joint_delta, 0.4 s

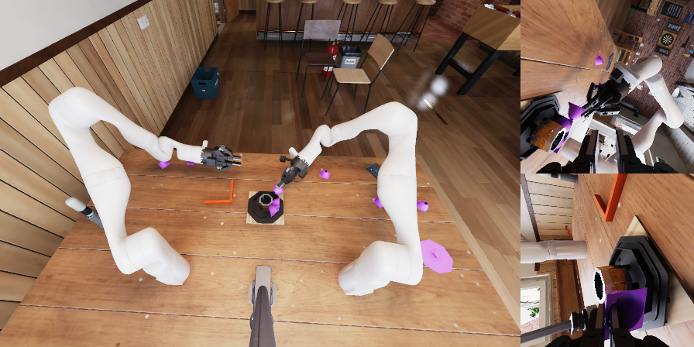R joints -9 68 -29 79 -26 81 46, 422 -67 101, -65 65 -39, 28 -28 -92, 4. L joints -33 58 -26 107 -60 66 41, 485 143 177, 0 -98 -20, 38 -18 91, 18. Camera -85 4 819, 62 3 -79, 5 -100 0

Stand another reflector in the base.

R506507499518499472511496 L456513471481546511675500
